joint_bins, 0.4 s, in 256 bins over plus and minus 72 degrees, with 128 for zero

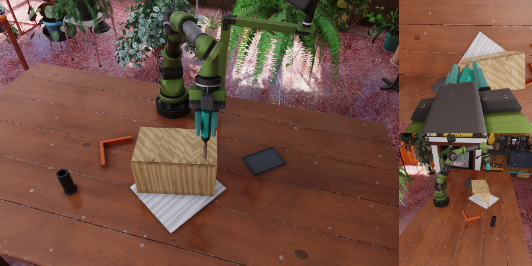R joints -28 25 6 60 -37 92 -5, 461 260 336, 32 8 -94, 21 -98 -1, 32. Camera 1028 377 887, -70 -17 -70, -25 97 2

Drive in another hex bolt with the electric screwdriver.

128 127 128 131 129 126 129 0
